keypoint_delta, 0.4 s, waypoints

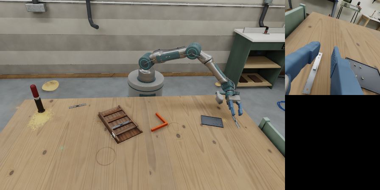R 667 817 994, -6 35 -93, -100 0 6, 32. Base. Camera 1654, 2 56 82, 100 -3 0

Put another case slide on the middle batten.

R497497500499501499499501499 B502524500
